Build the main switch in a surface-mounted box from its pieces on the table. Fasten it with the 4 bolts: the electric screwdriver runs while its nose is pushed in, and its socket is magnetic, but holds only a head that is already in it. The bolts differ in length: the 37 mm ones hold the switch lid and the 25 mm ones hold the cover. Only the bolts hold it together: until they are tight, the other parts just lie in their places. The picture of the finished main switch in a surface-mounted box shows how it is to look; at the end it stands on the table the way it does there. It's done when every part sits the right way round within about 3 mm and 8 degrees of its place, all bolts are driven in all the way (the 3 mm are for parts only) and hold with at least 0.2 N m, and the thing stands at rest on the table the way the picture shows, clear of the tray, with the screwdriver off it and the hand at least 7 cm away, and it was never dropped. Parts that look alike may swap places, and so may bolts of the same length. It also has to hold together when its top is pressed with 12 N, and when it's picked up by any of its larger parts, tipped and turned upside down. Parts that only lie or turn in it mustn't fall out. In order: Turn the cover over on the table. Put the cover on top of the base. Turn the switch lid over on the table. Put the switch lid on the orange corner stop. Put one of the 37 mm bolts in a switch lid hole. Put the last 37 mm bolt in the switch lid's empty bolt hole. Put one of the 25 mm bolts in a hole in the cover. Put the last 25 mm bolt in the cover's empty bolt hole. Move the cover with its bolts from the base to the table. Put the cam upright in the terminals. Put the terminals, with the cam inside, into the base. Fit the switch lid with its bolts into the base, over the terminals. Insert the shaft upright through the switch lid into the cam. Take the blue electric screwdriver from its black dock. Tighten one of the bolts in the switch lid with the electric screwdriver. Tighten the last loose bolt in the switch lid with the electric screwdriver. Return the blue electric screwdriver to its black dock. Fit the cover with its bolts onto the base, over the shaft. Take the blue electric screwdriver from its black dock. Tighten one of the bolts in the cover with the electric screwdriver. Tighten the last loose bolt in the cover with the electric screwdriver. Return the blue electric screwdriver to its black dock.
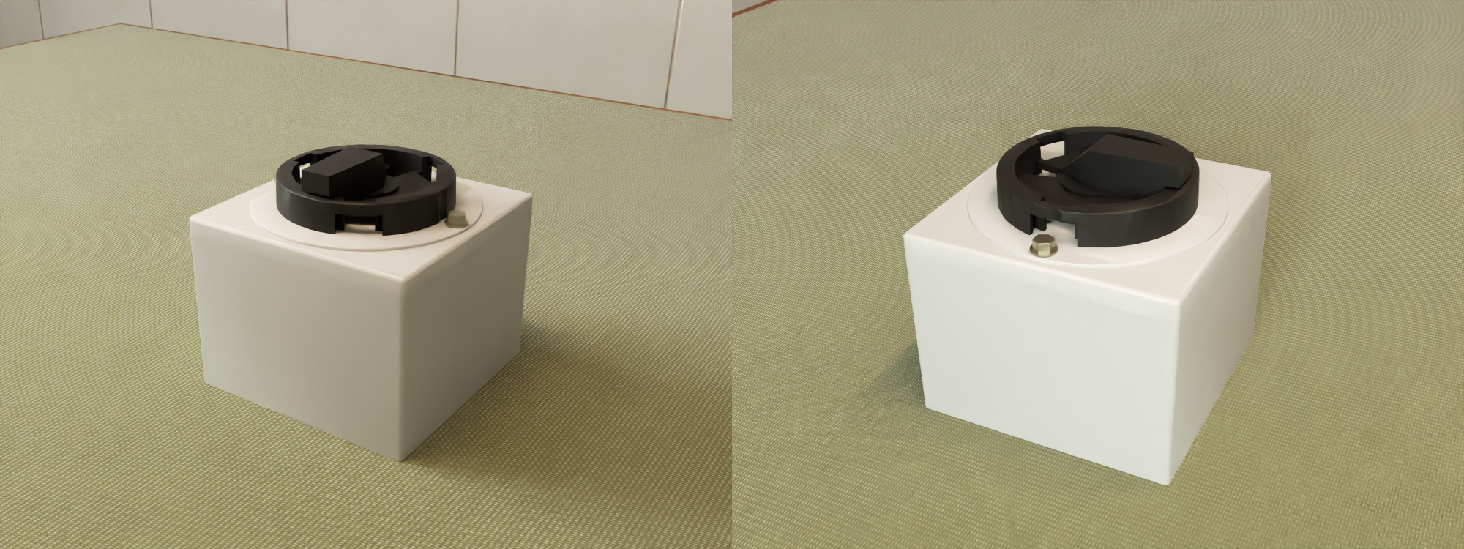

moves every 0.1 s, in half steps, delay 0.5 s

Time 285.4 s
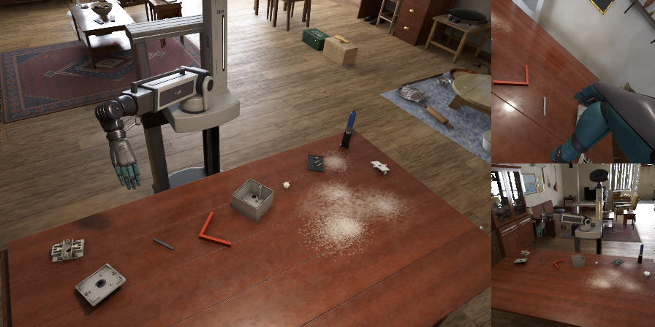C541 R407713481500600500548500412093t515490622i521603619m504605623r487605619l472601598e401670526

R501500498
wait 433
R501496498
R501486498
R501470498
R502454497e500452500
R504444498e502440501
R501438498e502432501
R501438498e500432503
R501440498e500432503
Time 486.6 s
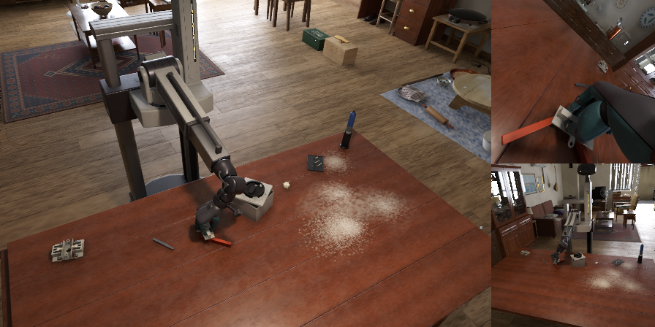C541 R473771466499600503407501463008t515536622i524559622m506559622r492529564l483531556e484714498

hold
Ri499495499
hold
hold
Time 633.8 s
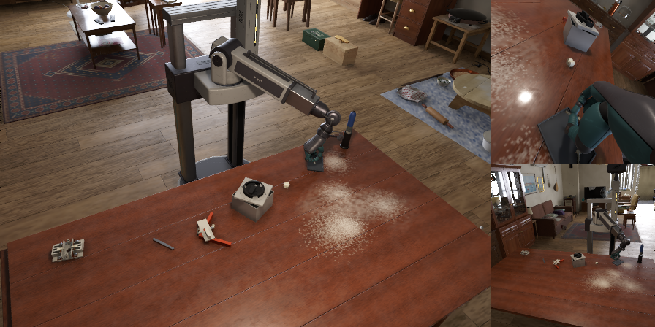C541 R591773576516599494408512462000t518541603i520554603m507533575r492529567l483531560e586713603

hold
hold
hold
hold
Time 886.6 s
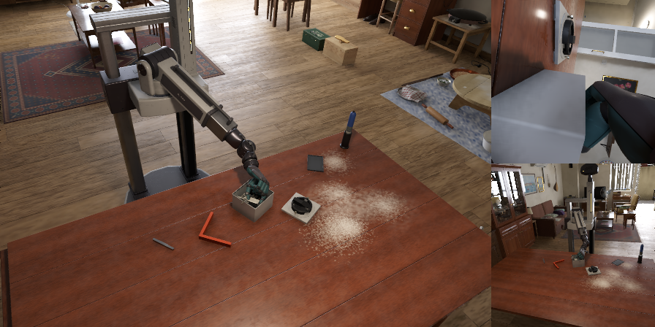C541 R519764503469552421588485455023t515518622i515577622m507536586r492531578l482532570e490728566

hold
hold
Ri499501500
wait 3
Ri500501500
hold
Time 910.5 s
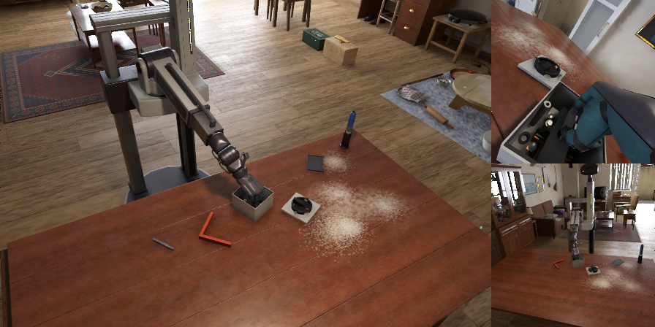C541 R521767505512599499578490439014t515523622i515572623m507532570r492529563l483531557e476713538

hold
hold
hold
hold
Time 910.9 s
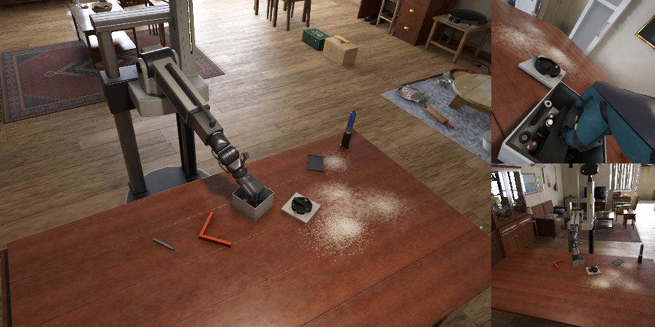C541 R521767505512599499578490439017t515522622i515575623m507532570r492529563l483531557e476713538

hold
hold
hold
hold
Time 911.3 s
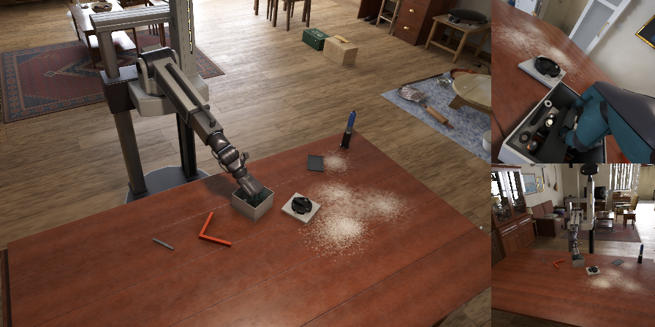C541 R521767505512599499578490439019t515520622i515575623m507532570r492529563l483531557e476713538

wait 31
R498496499
R498488499
R500480497
R500476497
R497466500t500499500m500500503r500500502l500500502
R495452504m500502508r500500503
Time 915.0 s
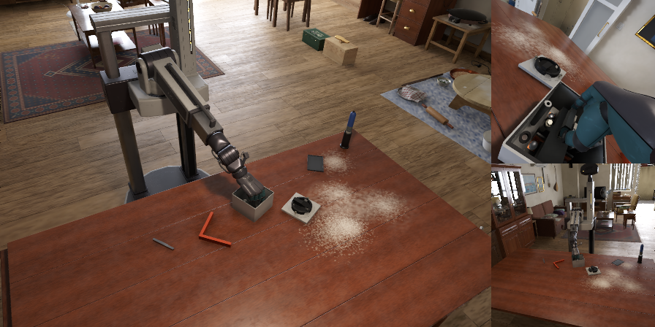C541 R521767505512599499578490439019t515520622i515575623m507532570r492529563l483531557e476713539

R493452503i500501500m500501511r499501509l500501509
R494464501t500499500m499502511r499501509l499501507
R498480499m499502508r499502509l499501507
Rm499503505r500502506l499501504
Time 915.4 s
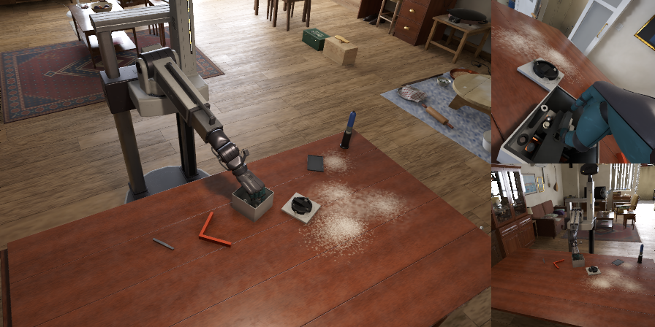C541 R521762506512599499578490439019t515520622i515575623m507532571r492529564l483531557e475709539

Rm500501503r500502504l500501505
R498500499m500501502
hold
Rm500501501
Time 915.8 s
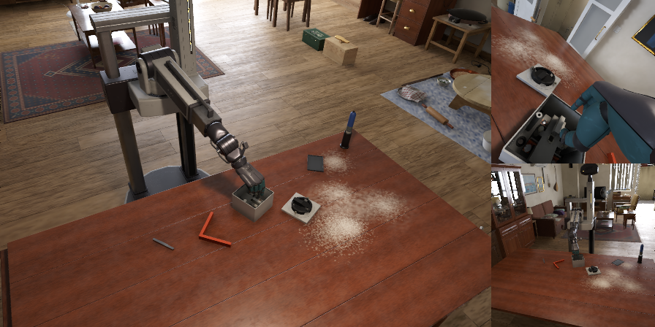C541 R520754506512599499578490439021t515519622i515576623m506535584r491530574l482532566e474702540

Rt500499500i500501500l500500501
Rt500495501i501506500m500503505
Rt500486502i501515499m498518524
Rt500477501i504521497m498538534
Rt500477499i507521496m500555530
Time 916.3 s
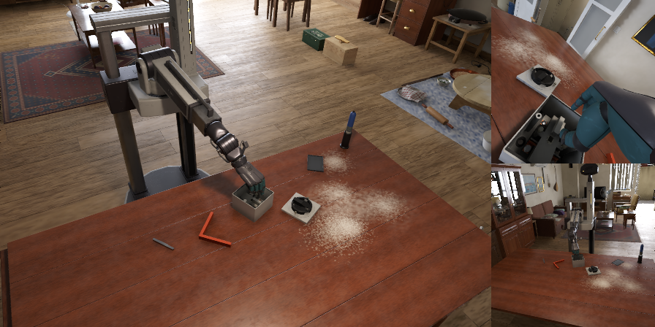C541 R520754506512599499578490439022t515519622i515577623m506536587r491532578l482532570e474702540

Rt500483498m502547515
Ri505507498m502531503
Rm501517499
Rt500499500
hold
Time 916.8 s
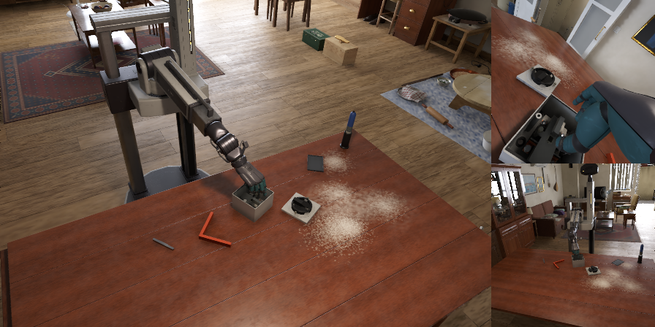C541 R520754506512599499578490439070t515498623i519597621m504570620r491532578l482532570e474702540

hold
hold
Rt500502500i500499500m500498500
R500500497500506500500t500503501
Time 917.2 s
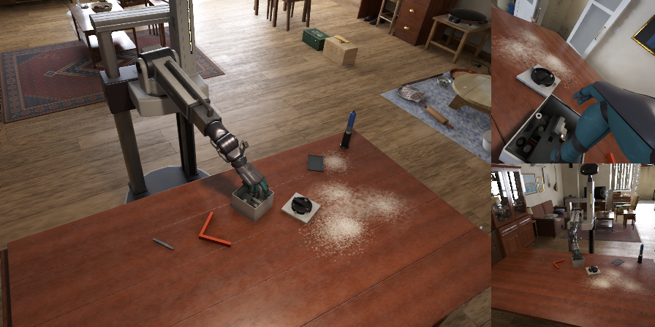C541 R520754506512599499578490439093t515490622i524604619m506604623r491532578l482532570e474702540

R501500498500514500500t500510502i500496502m500494501r500499498l501500499
R501500498500520500500t500520502i499491503m500489501r500499496l501499497
R501500498502524501500t501524501i499489503m500488501l502499496
R501502498500526503500t501527499i499487503m500486500r500499496l502499496
R501502498500528503500t501523496i500486502m500486499r500499496l502500496
R501502498500530503500t501516495i500486501m500486497r500499496l501499496
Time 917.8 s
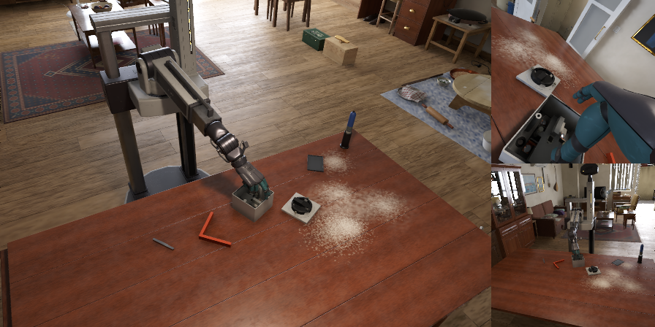C541 R520754506512599499576490436093t515492622i524603619m506603623r491532578l482532570e475702541

R501502498500532503500t500505497m500491498r500499496l501499496
R500502497500534503500i500494500m500494499r500499496l500499496
R501502498500536503500t498480502i501505499m500504501r499502507l498502509
R502502497502538504500t499484502i501503499
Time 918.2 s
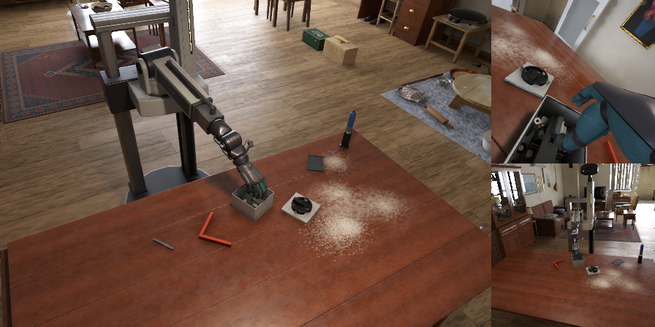C541 R520754506511599497564491424055t516519624i523590623m506588624r492530574l483531565e478702545

R502502497503538502500t499489501i501504499m500501501
R500502497502538501500t500500501i500498500
R500502497500540503500t500503500i500494500m500495500
R501502498502540504500t500504500i500493500m500495500
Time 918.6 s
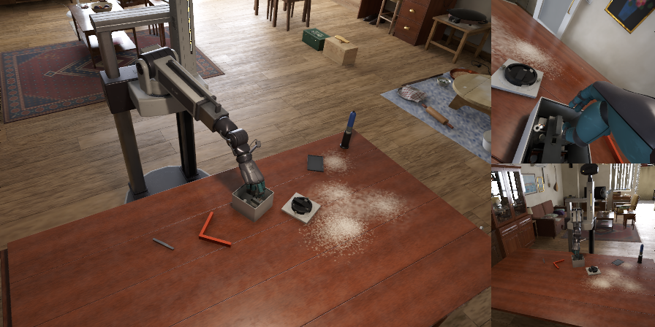C541 R520754506508600496545492411034t516528620i523578623m506576622r492529570l484530561e484702549

R502502497503540502500t500504499i500494500m500495500
R501502498503540502500t500507500i500495500m500496500
R501502498503538502500t500508500m500496500
R501502498503538502500t500507500i500497500m500495500
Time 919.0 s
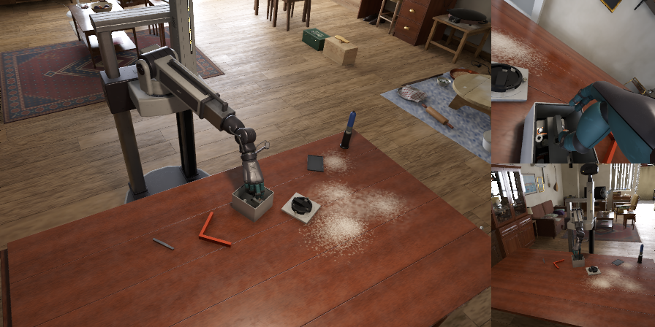C541 R521755506506600495518494402049t515515622i524581623m506578623r491532579l481532571e492702551

R501504496503540502500t500503500i500497500
R501504496503540502500t500502500
R502502497503538502500i500497500
R501502498504538501500t500502499i500501500m500499500r500499499l501500500
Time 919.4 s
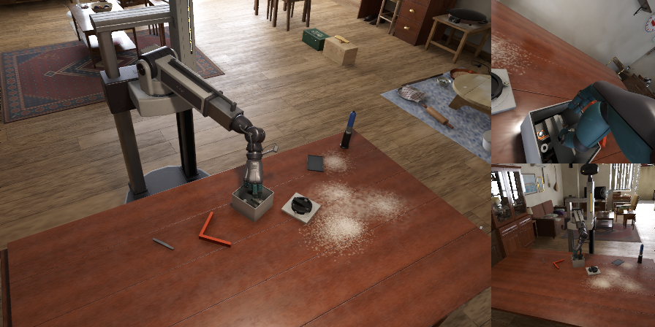C541 R521755506503600496486496401035t515522622i524573623m506572623r491532579l481532571e501701551

R500502497504538501500t501509498i499498500m500495499r501499496l501500498
R498502496503532500500t501515495i499495499m500492497l502499496
R500500497502526501500t501514496i499493499r500499496
R500500497502514501500t499494502i501500500m500504501r500500502l500501502
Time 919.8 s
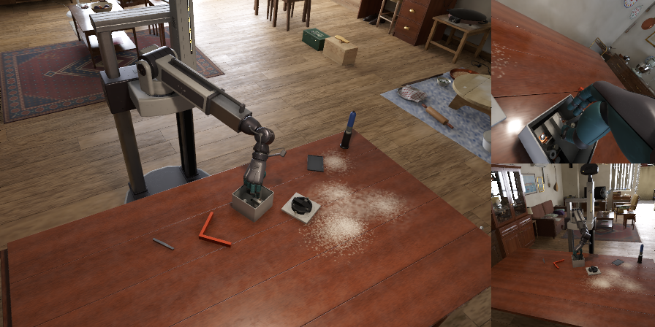C541 R521756506501600497458498409028t515526622i524570623m506568623r491532579l481532571e509702548

Ri501503501l500501502
Rr500501502
Rl500501502
hold
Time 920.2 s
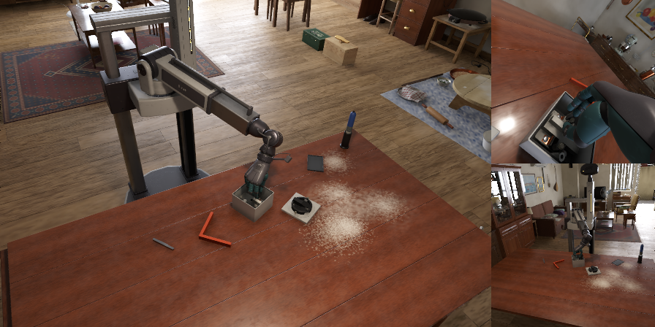C541 R521756505501600499439499421013t516536619i523566622m506563621r492531576l482531568e516702545

Rt500499500
Rl500500501
hold
hold
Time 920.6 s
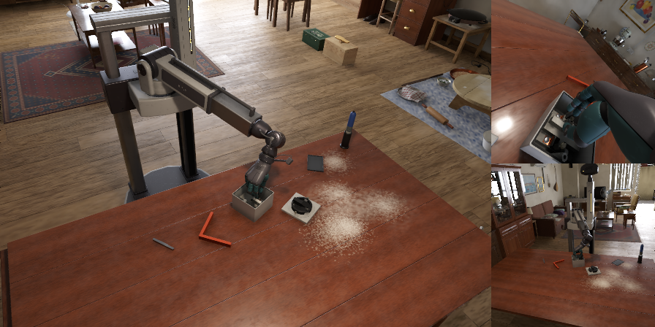C541 R521756505500600499436499423026t515528622i524568623m506568623r492532578l482533570e516702544

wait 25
R498502499
R500510497
R501520496
R501532496
R498540496501500498500
R498536496
R500526497
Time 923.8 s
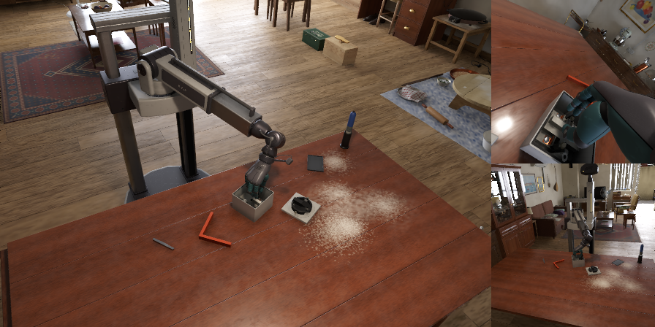C541 R521758505500600499436499423026t515527622i524568623m506568623r492532578l482532570e516703544

R500520497
R498516499
R498512499
R498508499
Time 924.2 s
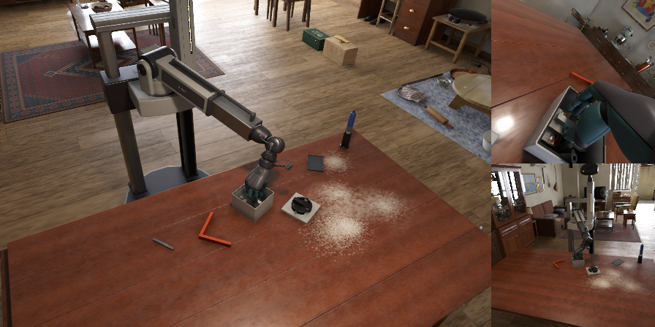C541 R522764505500600500436500423026t515527622i524568623m506568623r492532578l482532570e516709543

hold
hold
R500500497
hold
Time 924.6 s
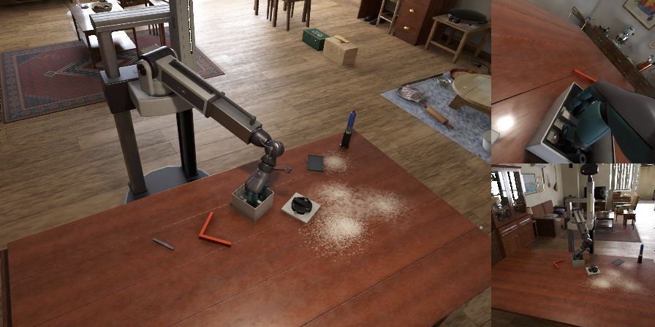C541 R522768505500600500436500423026t515527622i524568623m506568623r492532578l482532570e517712543

hold
Rt500501500i500499500m500499500
Rt500505500i500495500m500496500
hold
Rt500505500i500495500m500496500
Rt501500500i500499500m500501500
Rt501504499i499497500m500498500r500499498l501500499
Rr500499496l501499497
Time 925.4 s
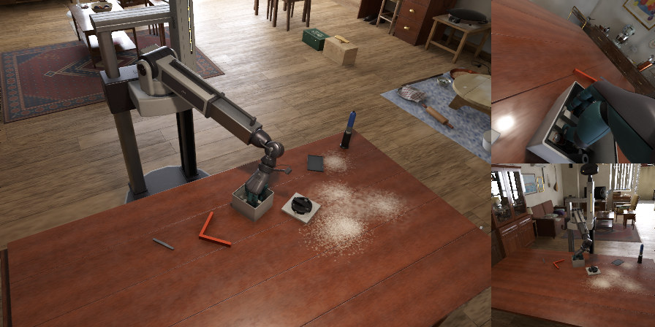C541 R522768505500600500436500423025t515528622i524568623m506568623r492532578l482532570e517712543

Rt500504499l501499496
Rt500503499i500498499m500498499r500499496l501499496
Rr500499496l501500497
Ri500498500r500499496l501500498
